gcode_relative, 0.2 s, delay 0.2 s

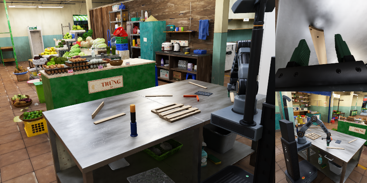R 358 -326 824, -1 0 -100, 75 66 0, 56. Base. Camera -688 1337 1415, 80 -53 -28, -56 -83 -4

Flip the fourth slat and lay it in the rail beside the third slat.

G91 G1 X-0.1 Y-0.3 Z-0.5
